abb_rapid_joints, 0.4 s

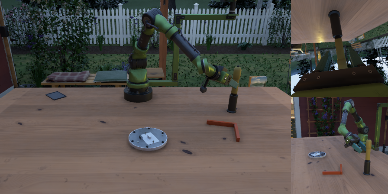R joints -17 35 32 103 44 56 -135, 220 449 160, -43 75 -50, -87 -50 0, 56. Camera 1311 31 539, -92 1 -38, 1 100 0
MoveAbsJ [-17.2,35.2,32.4,103.2,44.5,56.2,-135.0], vmax, fine, tool0;
g_MoveTo 55.9;

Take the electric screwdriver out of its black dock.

MoveAbsJ [-17.9,36.3,32.8,103.1,45.8,54.6,-135.6], vmax, fine, tool0;
